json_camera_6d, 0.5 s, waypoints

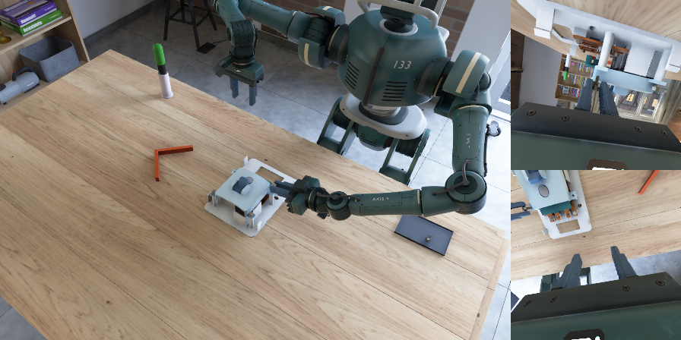R -34 -217 1212, 1 67 75, -82 -43 39, 53. L 62 50 1203, -77 -22 60, -59 62 -52, 13. Base. Camera 1027, 0 -66 -75
{"right": {"position": [-0.034, -0.217, 1.212], "rotation": [-0.574, 0.614, -0.542, -0.819, -0.426, 0.385], "gripper": 0.053}, "left": {"position": [0.062, 0.050, 1.203], "rotation": [0.260, 0.756, 0.600, -0.587, 0.618, -0.523], "gripper": 0.013}, "base": [0.000, 0.000, 0.000]}

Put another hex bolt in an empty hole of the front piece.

{"right": {"position": [-0.034, -0.217, 1.212], "rotation": [-0.576, 0.613, -0.541, -0.818, -0.436, 0.375], "gripper": 0.053}, "left": {"position": [0.062, 0.053, 1.205], "rotation": [0.258, 0.758, 0.599, -0.587, 0.615, -0.526], "gripper": 0.000}, "base": [0.000, 0.000, 0.000]}
